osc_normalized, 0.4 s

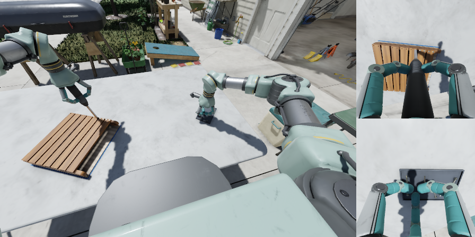R 542 -306 791, 0 0 -100, 31 -95 0, 10, tips 0 -13 132, 11 6 133, -11 6 133. L 655 325 965, 0 -1 -100, 17 -98 1, 27, tips 0 22 132, 16 -11 132, -21 -11 132. Base. Head -15 50. Camera 101 -20 1354, 61 -16 -77, -26 -97 0

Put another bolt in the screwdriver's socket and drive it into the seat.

[0.000, 0.000, 0.000, 0.000, 0.000, 0.000, 0.86, 0.000, 0.000, 0.000, 0.000, 0.000, 0.000, 0.000, 0.000, 0.000, 0.001, -0.001, -0.068, 0.000, 0.000, 0.000, 0.62, 0.000, 0.067, 0.044, 0.069, -0.050, 0.050, -0.069, -0.050, 0.047, 0.000, 0.000, 0.000, 0.000, 0.000]
